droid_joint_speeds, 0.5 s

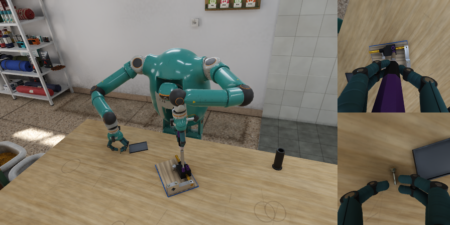R joints 48 58 -52 107 66 -84 -56, 406 -241 17, -1 4 -100, -34 94 4, 17, tips 0 -17 130, 12 17 131, -12 16 131. L joints 82 58 -55 99 90 -102 -92, 472 194 239, -2 0 -100, 87 49 -2, 16, tips 0 16 145, 12 -15 146, -12 -19 146. Torso joints 476. Base. Camera 1220 502 906, -77 -37 -53, -38 92 -9

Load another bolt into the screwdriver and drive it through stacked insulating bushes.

[0.00, 0.00, 0.00, 0.00, 0.00, 0.00, 0.00, 0.86, 0.000, 0.000, 0.000, 0.000, 0.000, 0.000, 0.000, 0.000, 0.000, -0.03, -0.01, -0.01, 0.00, -0.03, 0.03, 0.00, 0.99, 0.000, 0.000, 0.000, 0.000, 0.000, 0.000, 0.000, 0.000, 0.000, 0.000, 0.000, 0.000, 0.000]
